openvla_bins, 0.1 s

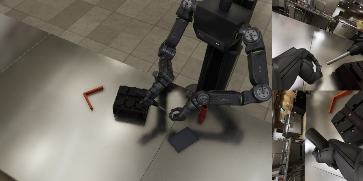R 44 76 1392, -22 71 -67, -73 34 59, 0, tips 30 55 85, 17 30 59, 5 29 59, -8 25 56, -18 25 53. L 185 134 1503, -77 9 63, 24 -87 42, 0, tips 15 -33 90, 16 -43 92, 6 -37 57, -8 -35 51, -18 -34 46. Base. Camera 1326, 0 -65 -76

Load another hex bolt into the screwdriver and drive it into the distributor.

127 129 129 134 132 131 0 128 128 128 128 128 128 128 128 128 128 128 128 128 128 128 128 127 128 128 128 128 0 128 128 128 128 128 128 128 128 128 128 128 128 128 128 128 128 128 128
